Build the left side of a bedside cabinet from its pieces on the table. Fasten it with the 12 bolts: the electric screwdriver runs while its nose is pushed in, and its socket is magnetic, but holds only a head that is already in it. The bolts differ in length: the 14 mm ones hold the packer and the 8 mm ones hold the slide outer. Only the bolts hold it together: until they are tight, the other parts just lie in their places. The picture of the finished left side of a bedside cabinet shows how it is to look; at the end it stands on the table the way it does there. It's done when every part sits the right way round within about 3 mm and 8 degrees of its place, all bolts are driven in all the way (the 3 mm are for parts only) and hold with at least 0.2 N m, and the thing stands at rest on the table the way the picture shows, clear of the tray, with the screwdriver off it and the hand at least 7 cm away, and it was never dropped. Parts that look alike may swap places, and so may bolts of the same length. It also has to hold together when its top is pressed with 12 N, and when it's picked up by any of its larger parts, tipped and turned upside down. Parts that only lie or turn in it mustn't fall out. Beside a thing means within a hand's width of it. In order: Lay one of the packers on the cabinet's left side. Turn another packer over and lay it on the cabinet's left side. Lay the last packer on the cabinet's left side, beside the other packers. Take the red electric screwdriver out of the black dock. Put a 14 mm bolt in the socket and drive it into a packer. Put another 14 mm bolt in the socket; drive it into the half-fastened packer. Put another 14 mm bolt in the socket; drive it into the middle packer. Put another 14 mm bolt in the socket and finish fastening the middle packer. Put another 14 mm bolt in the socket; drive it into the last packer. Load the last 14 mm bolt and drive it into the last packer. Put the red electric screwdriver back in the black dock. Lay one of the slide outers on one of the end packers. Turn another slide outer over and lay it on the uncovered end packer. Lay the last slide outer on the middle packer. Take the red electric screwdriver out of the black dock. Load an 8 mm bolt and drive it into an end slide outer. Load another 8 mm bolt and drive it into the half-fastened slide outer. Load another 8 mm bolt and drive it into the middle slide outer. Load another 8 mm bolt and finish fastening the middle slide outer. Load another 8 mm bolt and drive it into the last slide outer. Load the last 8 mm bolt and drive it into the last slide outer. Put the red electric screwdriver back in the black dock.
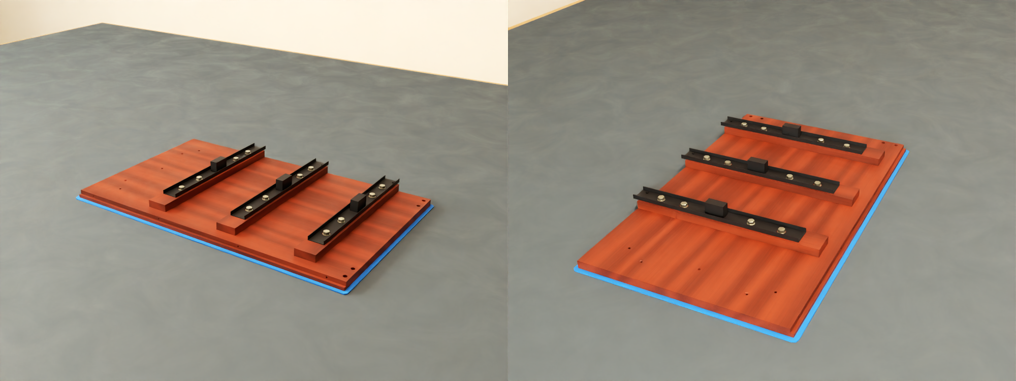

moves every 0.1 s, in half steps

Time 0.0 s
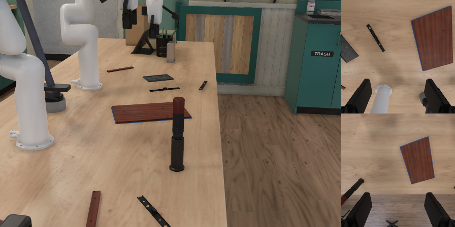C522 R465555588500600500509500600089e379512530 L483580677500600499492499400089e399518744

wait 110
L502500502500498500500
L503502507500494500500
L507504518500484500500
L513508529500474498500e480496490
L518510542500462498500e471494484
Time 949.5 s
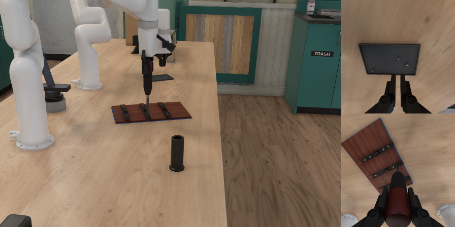C522 R480599606499600500478500403034e391511553 L490631758501599489592503540008e389536767

hold
hold
R500498500
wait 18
R500500500
R500504498
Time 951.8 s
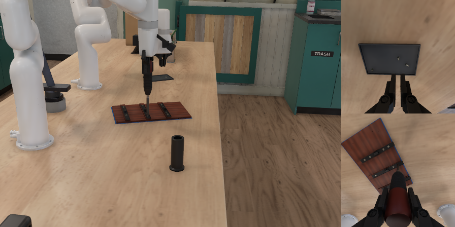C522 R480599606499600500478499403034e391511553 L490631758501599489592503540008e389536767

R501508496
R501510496
R498512498
hold
hold
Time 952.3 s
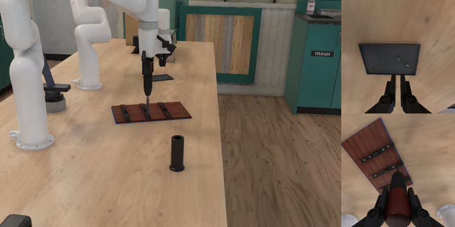C522 R480599606499600500478500403034e391511553 L490631758501599489592503540008e389536767

R498510498
hold
hold
R498512498
hold
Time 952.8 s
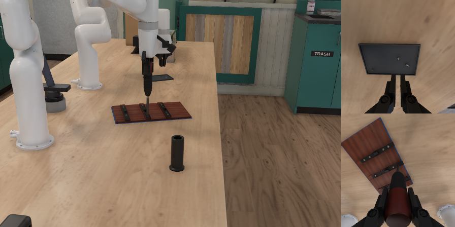C522 R480600605499600500478500402034e391511553 L490631758501599489592503540008e389536767

hold
hold
hold
R498512500
hold
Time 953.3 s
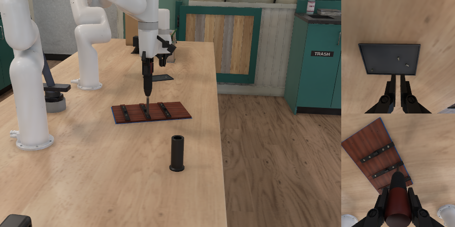C522 R480600606499600500478500403034e391511553 L490631758501599489592503540008e389536767

hold
hold
hold
R498512498
hold
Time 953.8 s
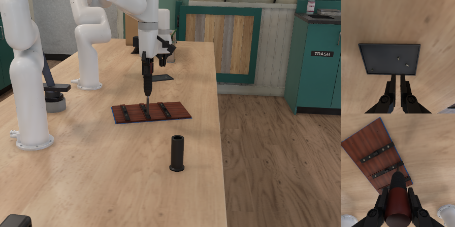C522 R480600606499600500478500402034e391511553 L490631758501599489592503540008e389536767

hold
hold
hold
hold
hold
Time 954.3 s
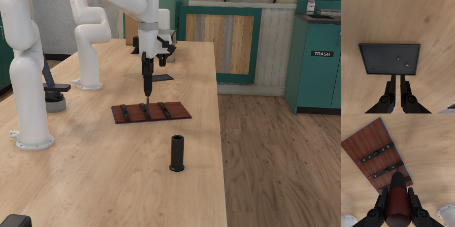C522 R480600606499600500478500402034e392511553 L490631758501599489592503540008e389536767

R498512498
hold
hold
hold
hold
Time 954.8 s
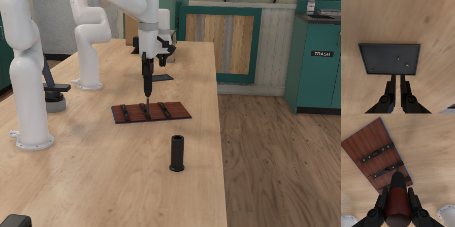C522 R480600606499600500478500402034e392511553 L490631758501599489592503540008e389536767

hold
R498512498
hold
hold
hold
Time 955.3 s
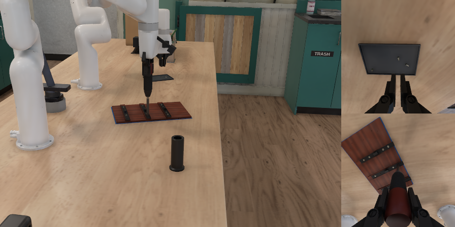C522 R480601606499600500478500402034e392511553 L490631758501599489592503540008e389536767

hold
hold
hold
hold
hold
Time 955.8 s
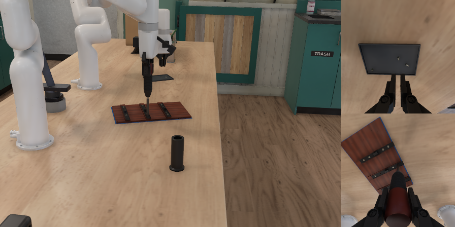C522 R480601606499600500478500402034e392511553 L490631758501599489592503540008e389536767

hold
hold
hold
R498492500
R496452499
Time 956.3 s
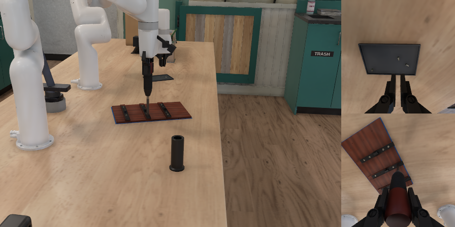C522 R480599605499600500478500402034e391511553 L490631758501599489592503540008e389536767

R494434499
R500446502
hold
hold
hold
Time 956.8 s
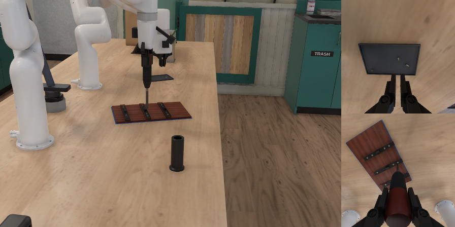C522 R479591605500600500478500403034e388510552 L490631758501599489592503540008e389536767

hold
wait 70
L500502500
L500508498
L501516496
L501528496
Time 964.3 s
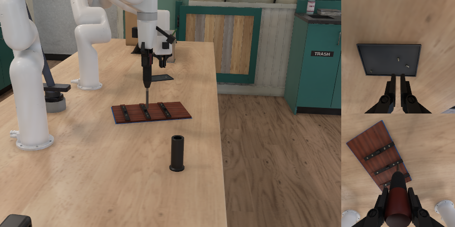C522 R479591605500600500478500403034e388510552 L491634758501599489592503540008e390536768

L501540496
L501546494
L501544494
L501540494
L501532496
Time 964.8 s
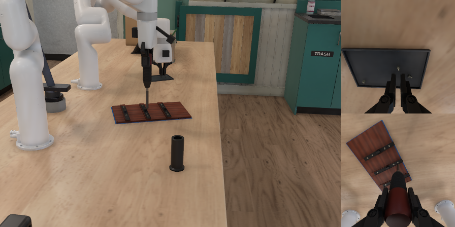C522 R479591605500600500478500403034e388510552 L491645756501599489592504540008e394539770

L502522498
L502514500498500498500
L502508502
L500506502
hold
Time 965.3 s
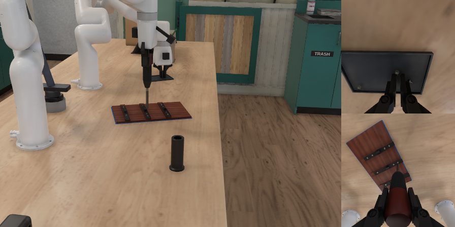C522 R479591605500600500478500403034e388510552 L491647756502599488592503540008e395540771

hold
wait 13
L498500502500500502503
L498500502500500502503
L500500502500500500503
L500500500500500500497
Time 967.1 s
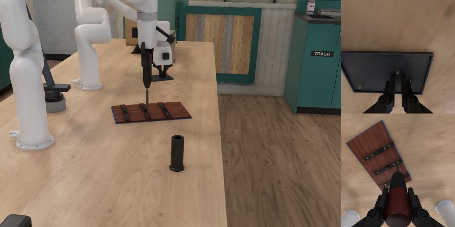C522 R479591605500600500478500403034e388510552 L491647757501599488592504540010e395540771

hold
hold
hold
hold
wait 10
L499500504
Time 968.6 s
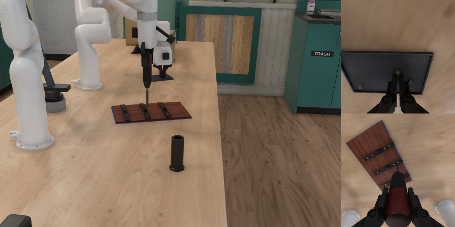C522 R479591605500600500478500403034e388510552 L491647757501599488592504540004e395540771

hold
L499500506
L499502504
L499502506
L497502504
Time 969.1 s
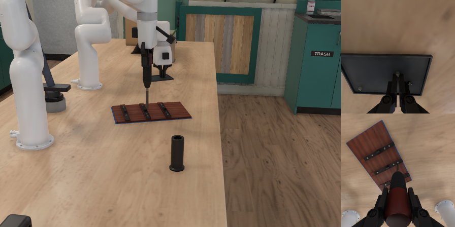C522 R479591605500600500478500403034e388510552 L491647758501599488592504540004e395540771

hold
L498504500
hold
L498504500500500500495
hold
hold
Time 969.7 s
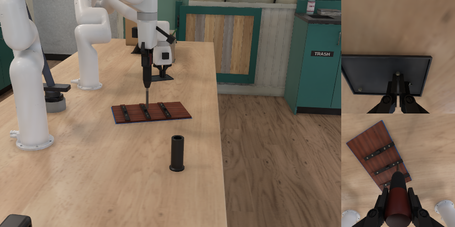C522 R479591605500600500478500403034e388510552 L491647758502599489592503540003e395540771

hold
hold
hold
hold
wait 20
L498500500
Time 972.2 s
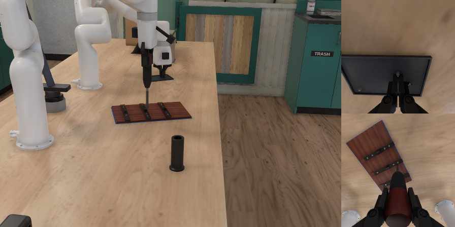C522 R479591605500600500478500403034e388510552 L491647758502599489592503540002e395540771

L498492500
L499482494500496502500
L503470484497492504500e497494495
L501466464493482513500
L499466443487468522500
